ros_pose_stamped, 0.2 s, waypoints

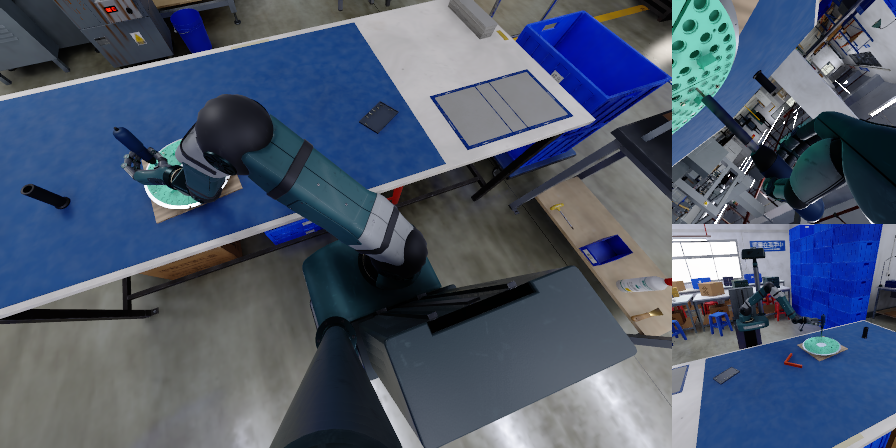R 562 535 187, 98 22 3, -22 98 -1, 24, tips 17 28 124, 22 67 125, 5 67 125. Base. Camera -7 155 707, 34 -12 -93, -33 -95 0
pose: {position: {x: 0.5616, y: 0.5347, z: 0.1868}, orientation: {x: -0.078, y: 0.693, z: 0.077, w: 0.713}}
gripper: {position: 0.0239}
thumb: {thumb_x: 0.0167, thumb_y: 0.0283, thumb_z: 0.1237}
index: {index_x: 0.0216, index_y: 0.0670, index_z: 0.1249}
middle: {middle_x: 0.0046, middle_y: 0.0674, middle_z: 0.1249}
base: {forward: 0.0000, left: 0.0000, turn_left: 0.000}

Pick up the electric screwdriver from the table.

pose: {position: {x: 0.5608, y: 0.5350, z: 0.1790}, orientation: {x: -0.078, y: 0.693, z: 0.077, w: 0.712}}
gripper: {position: 0.0095}
thumb: {thumb_x: 0.0177, thumb_y: 0.0527, thumb_z: 0.1147}
index: {index_x: 0.0205, index_y: 0.0490, index_z: 0.1188}
middle: {middle_x: 0.0047, middle_y: 0.0594, middle_z: 0.1220}
